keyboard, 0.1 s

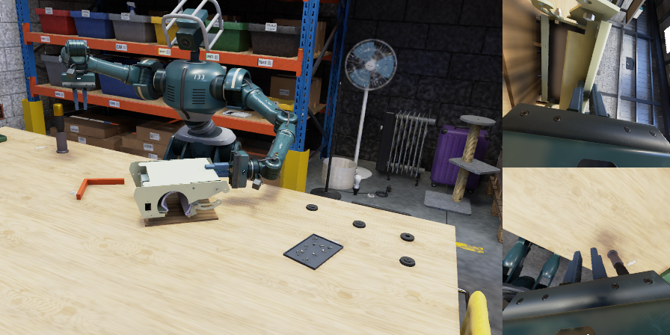R -613 359 1529, 0 100 0, -94 0 -33, 18. L -105 460 1200, -95 -3 -31, 3 -100 1, 12. Base. Camera 579, 2 35 94, 100 -6 0

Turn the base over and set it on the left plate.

L> f1 x11
